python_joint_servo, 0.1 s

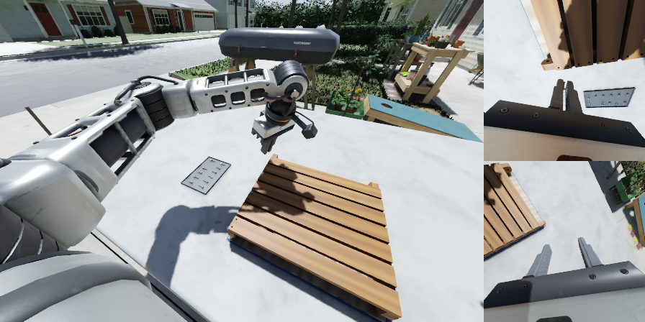R joints 103 60 -64 103 -88 89 -30, 490 -245 301, 56 26 -79, 82 -31 48, 52. L joints 89 31 -81 92 -106 104 -58, 507 164 93, 17 21 -96, -89 44 -7, 6. Torso joints 262. Base. Head 28 40. Camera 115 40 384, 68 36 -64, 47 -88 0
right.servo_j([1.791, 1.039, -1.113, 1.805, -1.534, 1.553, -0.526])
right.gripper.move(0.052)
left.servo_j([1.548, 0.547, -1.415, 1.612, -1.847, 1.808, -1.011])
left.gripper.move(0.006)
torso.move(0.262)
base.move(0.000, 0.000, 0.000)
head.move(0.489, 0.700)

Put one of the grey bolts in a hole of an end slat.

right.servo_j([1.797, 1.029, -1.105, 1.791, -1.532, 1.566, -0.529])
left.servo_j([1.647, 0.424, -1.551, 1.538, -1.838, 1.828, -1.003])
left.gripper.move(0.000)
torso.move(0.256)
head.move(0.487, 0.700)
